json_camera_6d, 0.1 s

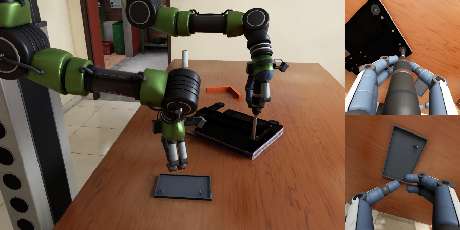R -1 128 741, 2 90 43, 32 40 -86, 10, tips 0 -14 129, 12 13 130, -12 13 131. L 254 -30 867, 1 90 43, 15 42 -89, 19, tips 0 21 145, 12 -16 146, -12 -14 145. Base. Camera 511, -2 -91 -42
{"right": {"position": [-0.001, 0.128, 0.741], "rotation": [0.946, -0.153, 0.286, 0.324, 0.398, -0.858], "gripper": 0.010, "thumb": [0.000, -0.014, 0.129], "index": [0.012, 0.013, 0.130], "middle": [-0.012, 0.013, 0.131]}, "left": {"position": [0.254, -0.030, 0.867], "rotation": [0.988, -0.071, 0.137, 0.154, 0.424, -0.892], "gripper": 0.019, "thumb": [0.000, 0.021, 0.145], "index": [0.012, -0.016, 0.146], "middle": [-0.012, -0.014, 0.145]}, "base": [0.000, 0.000, 0.000]}

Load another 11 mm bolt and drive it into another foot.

{"right": {"position": [0.000, 0.128, 0.741], "rotation": [0.946, -0.152, 0.287, 0.324, 0.399, -0.858], "gripper": 0.010, "thumb": [0.000, -0.014, 0.129], "index": [0.012, 0.013, 0.130], "middle": [-0.012, 0.013, 0.131]}, "left": {"position": [0.253, -0.026, 0.869], "rotation": [0.988, -0.069, 0.138, 0.154, 0.425, -0.892], "gripper": 0.004, "thumb": [0.000, -0.011, 0.129], "index": [0.012, 0.011, 0.133], "middle": [-0.012, 0.007, 0.135]}, "base": [0.000, 0.000, 0.000]}
